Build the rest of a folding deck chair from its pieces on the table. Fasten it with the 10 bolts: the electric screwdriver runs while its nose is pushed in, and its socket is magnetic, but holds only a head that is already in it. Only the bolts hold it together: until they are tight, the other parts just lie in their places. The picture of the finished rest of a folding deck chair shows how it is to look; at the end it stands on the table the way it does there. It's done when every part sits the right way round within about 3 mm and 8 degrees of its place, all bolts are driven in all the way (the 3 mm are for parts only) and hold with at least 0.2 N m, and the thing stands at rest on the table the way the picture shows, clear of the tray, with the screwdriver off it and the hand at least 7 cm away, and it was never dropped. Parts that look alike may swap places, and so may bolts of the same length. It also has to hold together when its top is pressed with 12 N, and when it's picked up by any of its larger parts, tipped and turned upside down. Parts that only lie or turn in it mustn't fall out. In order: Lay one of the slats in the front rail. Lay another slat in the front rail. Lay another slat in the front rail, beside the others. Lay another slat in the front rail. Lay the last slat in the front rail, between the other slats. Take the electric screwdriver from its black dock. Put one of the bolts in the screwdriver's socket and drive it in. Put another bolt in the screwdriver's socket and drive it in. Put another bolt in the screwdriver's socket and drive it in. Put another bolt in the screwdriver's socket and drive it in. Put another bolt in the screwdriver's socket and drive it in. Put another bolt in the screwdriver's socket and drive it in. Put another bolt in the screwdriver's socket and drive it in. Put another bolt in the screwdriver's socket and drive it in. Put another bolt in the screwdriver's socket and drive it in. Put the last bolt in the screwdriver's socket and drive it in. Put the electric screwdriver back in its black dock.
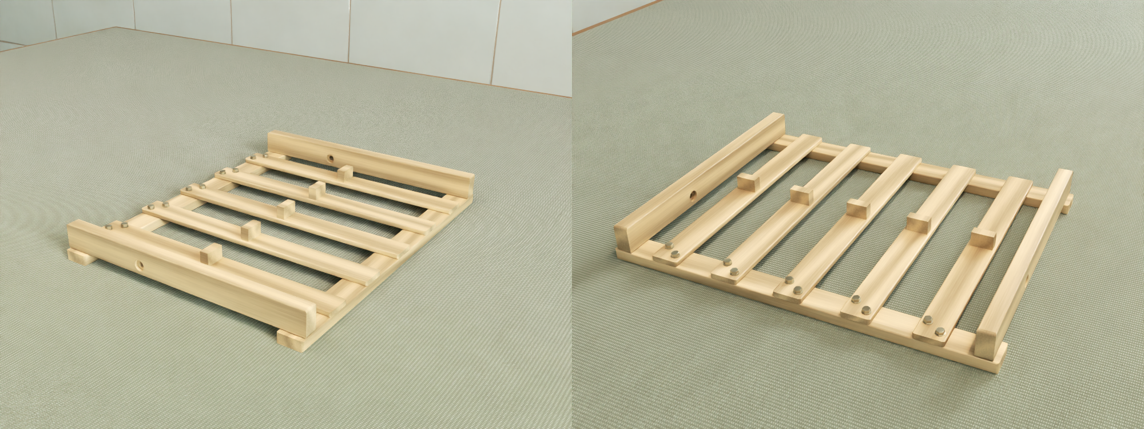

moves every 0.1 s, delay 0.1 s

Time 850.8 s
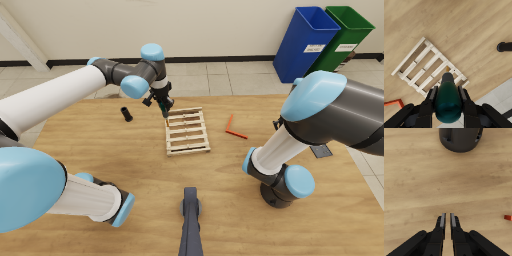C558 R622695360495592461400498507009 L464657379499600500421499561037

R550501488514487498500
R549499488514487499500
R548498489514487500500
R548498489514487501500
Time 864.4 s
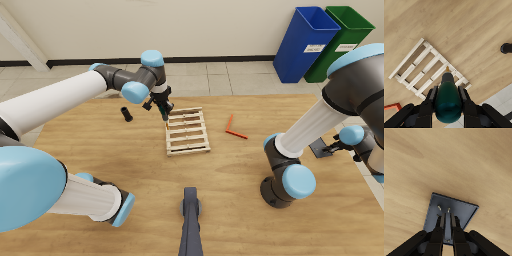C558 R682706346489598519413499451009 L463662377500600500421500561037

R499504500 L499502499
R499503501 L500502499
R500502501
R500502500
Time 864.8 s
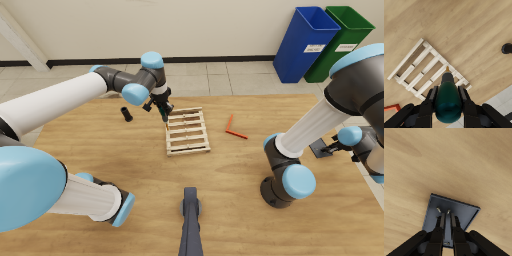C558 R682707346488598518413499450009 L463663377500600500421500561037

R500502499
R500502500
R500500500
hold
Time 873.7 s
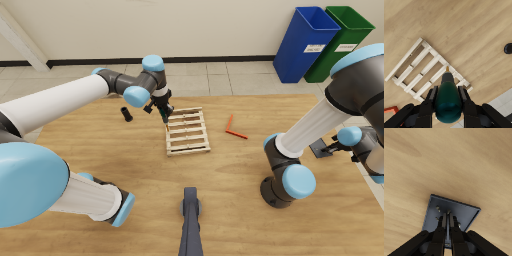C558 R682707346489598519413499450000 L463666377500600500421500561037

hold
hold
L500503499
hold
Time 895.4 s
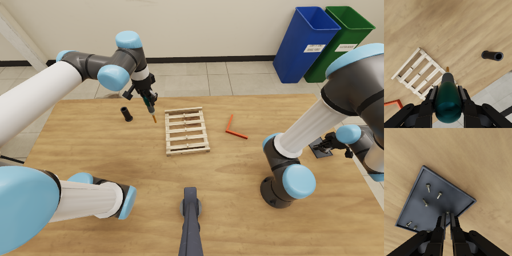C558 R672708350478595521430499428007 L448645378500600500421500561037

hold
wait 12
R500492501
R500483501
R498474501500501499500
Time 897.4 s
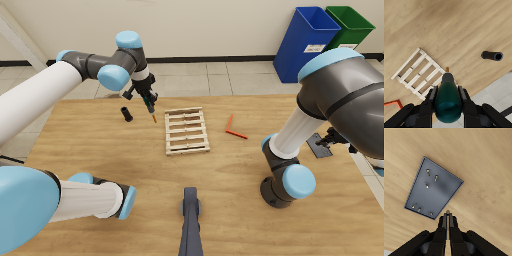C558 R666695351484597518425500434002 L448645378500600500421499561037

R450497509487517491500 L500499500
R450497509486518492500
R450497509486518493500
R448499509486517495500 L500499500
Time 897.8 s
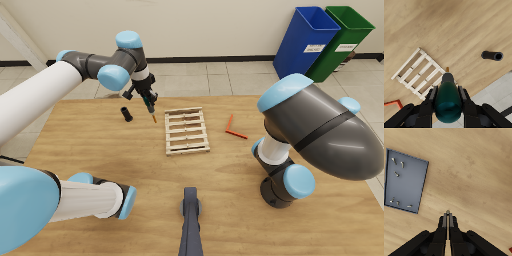C558 R644694355500600500410500456002 L448645378500600500421499561037

R447500509486517496500
R447500509485517497500
R448499510484518498500
R448499511484518499500
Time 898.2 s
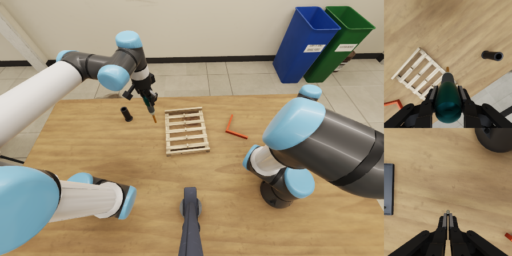C558 R621693358506597478402501480002 L448645378500600500421499561037

R447500512485518501500
R447500511484518502500
R449500510484518503500
R450500511484518504500
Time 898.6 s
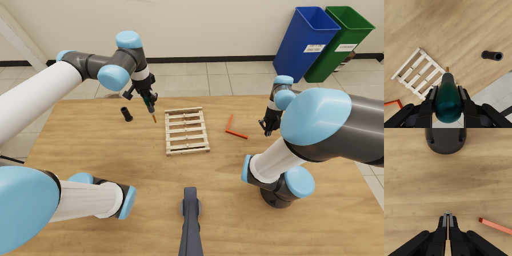C558 R599693363499590456400502506002 L448645378500600501421499561037

R450500512484518505500
R448501512484519506500
R446501512485519507500
R446500512485519508500
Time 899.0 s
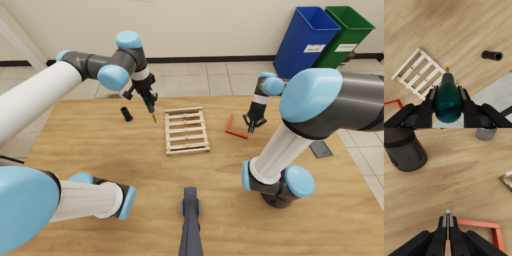C558 R576693368482577439405502531002 L448645378500600501421499561037

R446500511485519509500
R449500510486519510500
R451500510488518510500
R456502511490516509500
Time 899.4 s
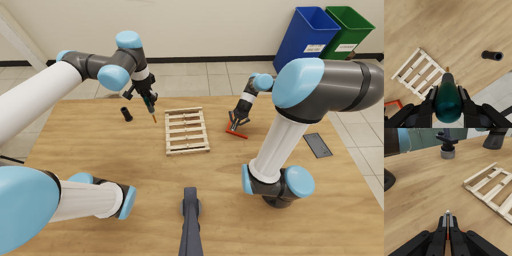C558 R553693372458561433416502554002 L448645378500600501421499561037

R464504511492514508500
R478508508494510507500
R488511505497506504500
R496509502
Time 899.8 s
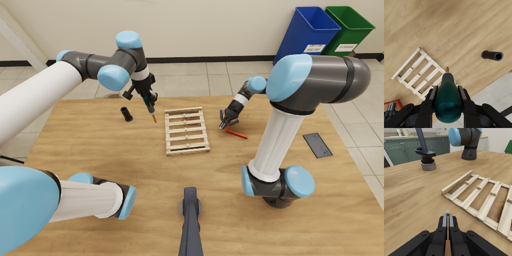C558 R540695375443549434425502566002 L448645378500600501421499561037

hold
hold
hold
R500500501
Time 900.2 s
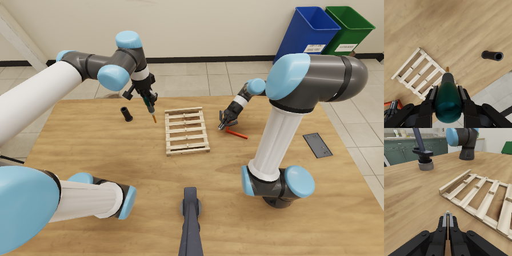C558 R539697375441549435426501568002 L448645378500600500421500561037

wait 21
L501499500
L509499499500499500500
L519499499500497500500
L529498499500495500500
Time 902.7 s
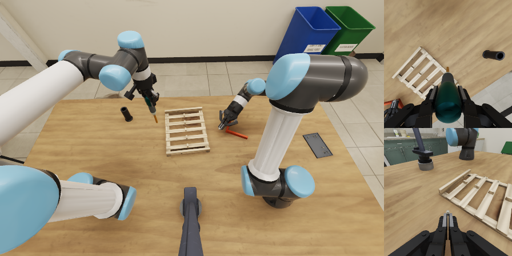C558 R539697375441549435426501568002 L451645378500600500420499560037

L538497498500494500500
L545498498500493500500
L551500499500493499500
L551499499500493499500
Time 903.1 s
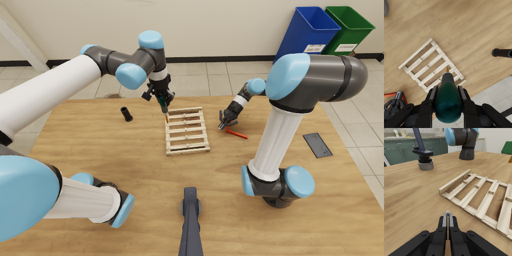C558 R539697375441549435426501568002 L468645377498600500415499552037

L549497499500492499500
L549497498500492499500
L549498498500493499500
L549497498500493499500
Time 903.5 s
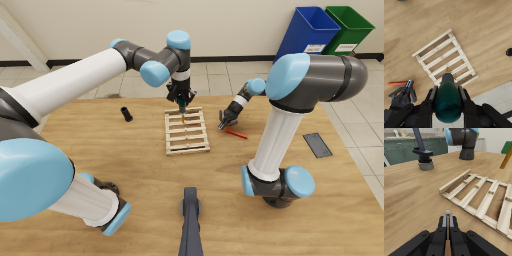C558 R539697375441549435426501568002 L492644376498600500409498541037

L549497498500492499500
L550498497500492499500
L549500496500492499500
L546499496500493499500
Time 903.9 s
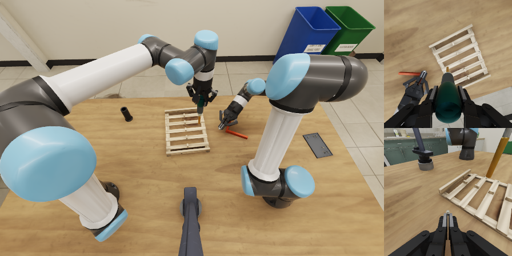C558 R539697375441549435426501568002 L511644375498600500405498531037

L543498497500494499500
L537497499500494499500
L531498501500495499500
L525502501500496499500
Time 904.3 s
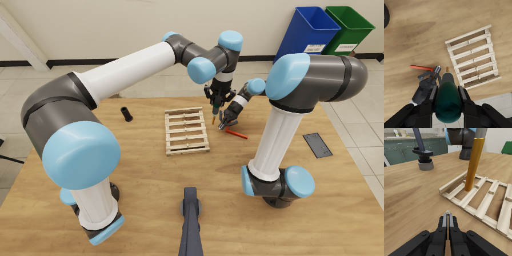C558 R539697375441549435426501568002 L529643374499600500402499522037

L518508501500497500500
L510512500
L504511500
L500506501
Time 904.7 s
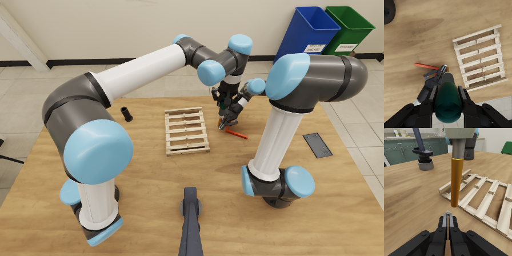C558 R539697375441549435426501568002 L536647374499600500402499519037

L499502500
hold
hold
hold
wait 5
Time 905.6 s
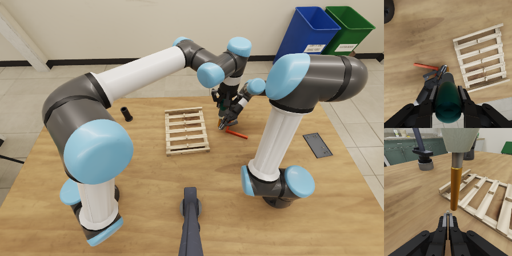C558 R539697375441548435426501568002 L536649374499600500402499519037

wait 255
L501499499
L503499498500501500500
L504500496
L503501496500501500500
L503501497
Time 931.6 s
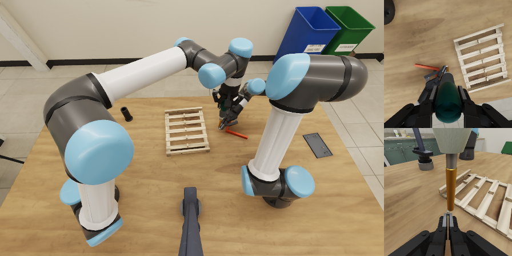C558 R539697375441548435426501568002 L537649373499600500402499520037

L502501499
L501501499
L500501499
L500501500
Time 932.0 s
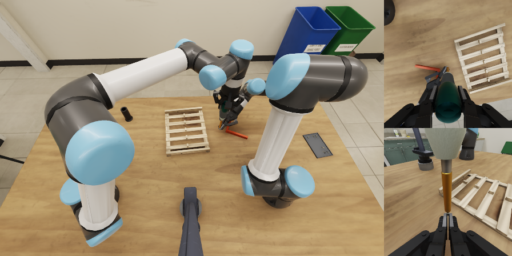C558 R539697375441548435426501568002 L537650373499600500402499520037

hold
L500500500
hold
hold
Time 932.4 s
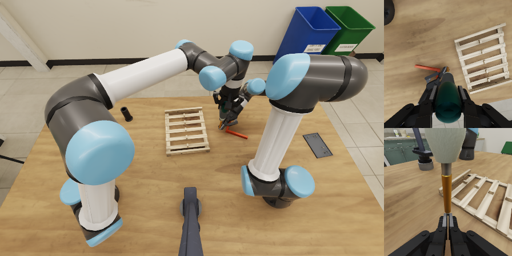C558 R539697375441548435426501568002 L537651373499600500402499520037

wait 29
L499499500
L499500500
L499500500
L499501500
L499501500
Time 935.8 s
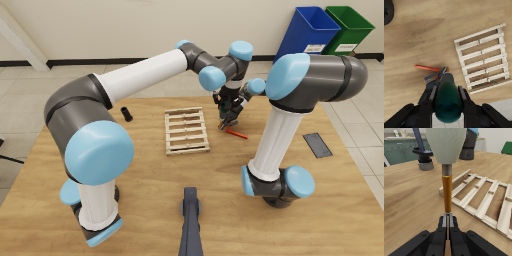C558 R539697375441548435426501568002 L537651373499600500402499520037

L500501500
L500501500
L500501500
L500501500
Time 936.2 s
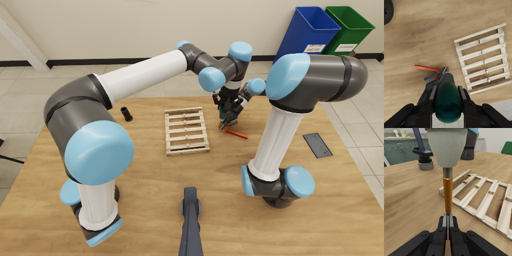C558 R539697375441549435426501568002 L537652373499600500402499520037

L500501500
L500501500
R500499500 L500501500
L500501500
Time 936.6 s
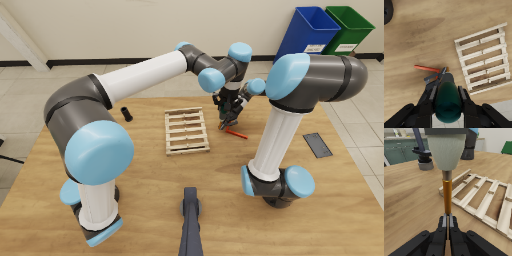C558 R539697375441549435426501568002 L537652373499600500402499520037

hold
hold
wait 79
R500500500499500501514
R500500500499500501505
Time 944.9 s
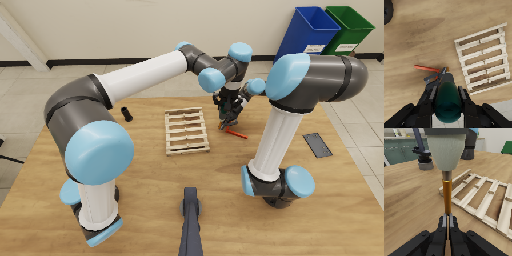C558 R539697375441548435426501568011 L537652373499600500402499520037

R500500500500500500500
hold
R501499501 L500497500
R506497506 L500491499
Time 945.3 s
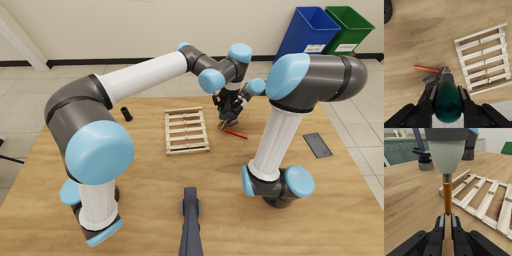C558 R539697375441548435426501568011 L537653373499600500402499520037

R510495511 L499485499
R514494510500501500500 L491486500500502500500
R517494507501502499503 L481492501500504500500
R521496502503504497503 L468497502500505500500
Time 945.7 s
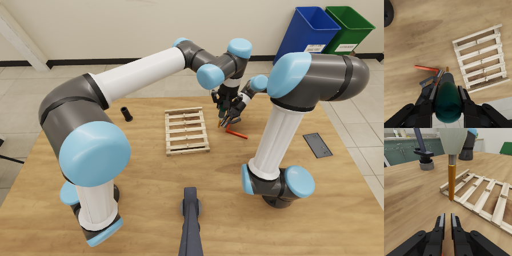C558 R544694379440549436427501569011 L534648372499600500403499522037

R527499497505506495503 L457500503499507500500
R536502494506508493495 L451501503499508500500
R543502492507510491500 L449501503500509501500
R547501489508511490500 L447501502500509501500
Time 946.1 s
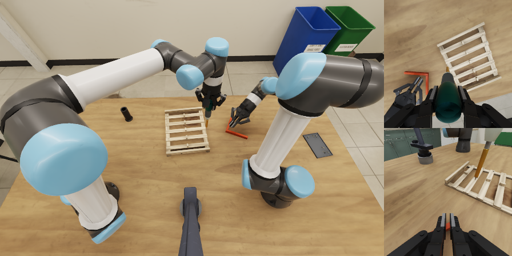C558 R558694378438558446435501576008 L516649373500600499405500532037

R549499488508511489500 L446501501500509501500
R549500489508511488500 L447502500500509501500
R549501490507511487500 L447503500500509501500
R549500491506511487500 L448502501500509501500
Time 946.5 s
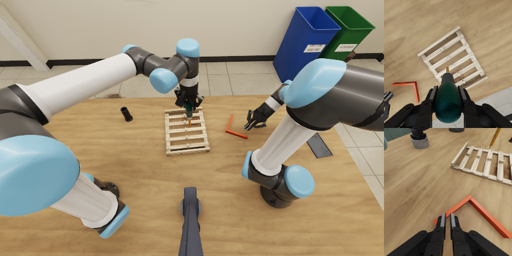C558 R581695372441574467451501587008 L490650374500600499412500547037

R551499493506511487500 L447500502500509501500
R551499493505511487500 L452501501500508501500
R551500491504511487500 L458504501500507502500
R550500489504511486500 L468507501500506502500
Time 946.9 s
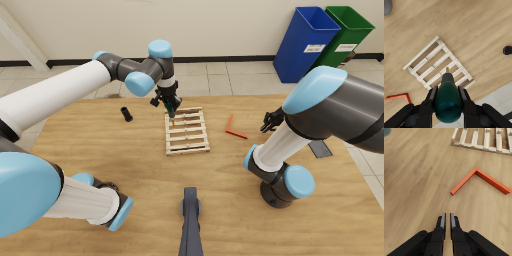C558 R601694369449584481466500594008 L471651374500600499417500556037

R550499489503511486500 L477510500499505501500
R550500490503511486500 L487513500
R550501490502511486500 L495513501
R551500489501511485500 L499508501
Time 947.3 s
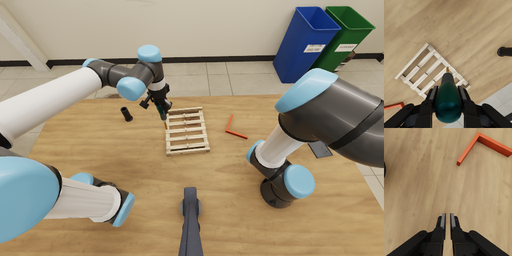C558 R622694365464593493482500598008 L462656374499600499421500561037

R553498489501512485500
R553499488500512486500
R552500488500511486500
R553500487499511485500
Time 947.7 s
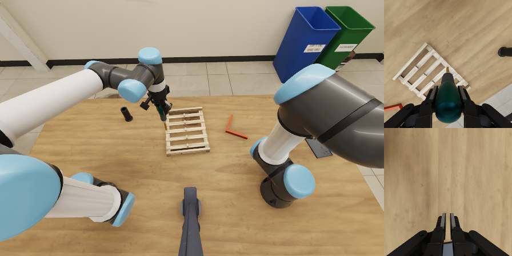C558 R644694360482598499500501600008 L462658374499600499421500561037

R554499487498512485500
R553499489498512486500
R550500491498511486500
R547499491497511486500
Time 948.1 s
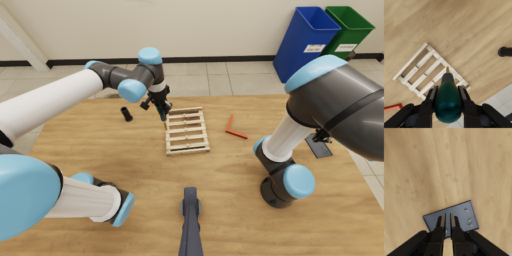C558 R667694355502600499518501598008 L462658374499600499421500561037

R544500490497510487500
R536508491497508490500
R526516493498506493500
R514518496499504495500
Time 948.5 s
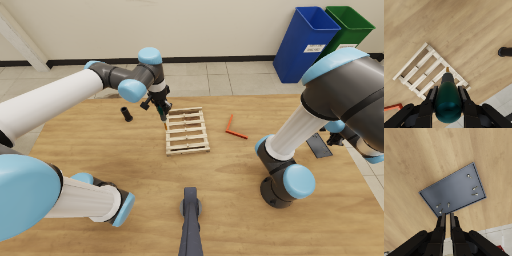C558 R684696351516598493531501595008 L462658374499600499421500561037

R506514499
R501508501
hold
R500500500
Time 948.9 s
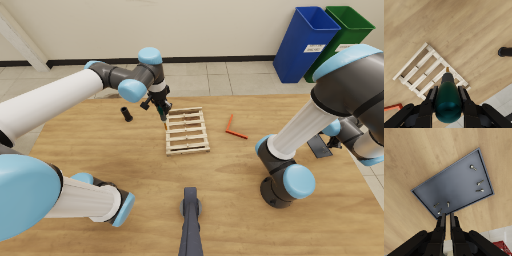C558 R686701350519598493533501594008 L462658374499600499421500561037

hold
hold
hold
hold
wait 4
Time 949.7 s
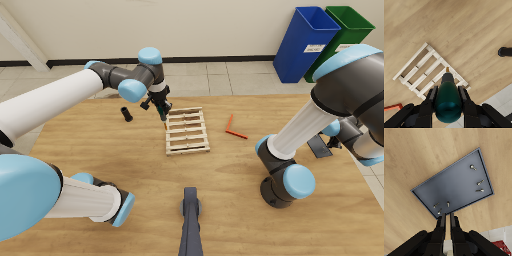C558 R687701350519598493533501594008 L462658374499600499421500561037

hold
hold
hold
hold
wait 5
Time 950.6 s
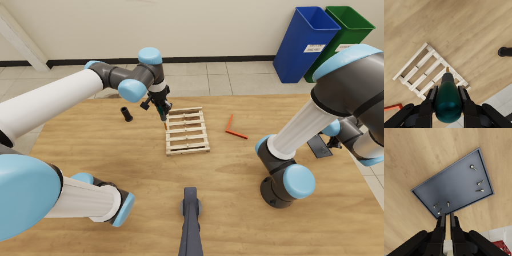C558 R687701350519598493533501594008 L462658374499600499421500561037

hold
hold
hold
hold
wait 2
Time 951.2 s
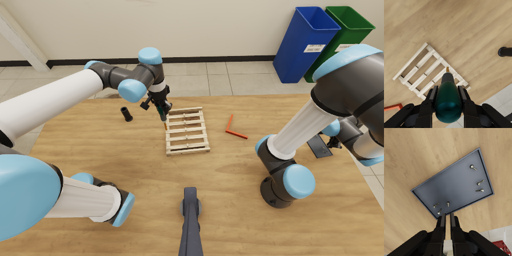C558 R687701350519598493533501594008 L462658374499600499421500561037

hold
hold
hold
hold
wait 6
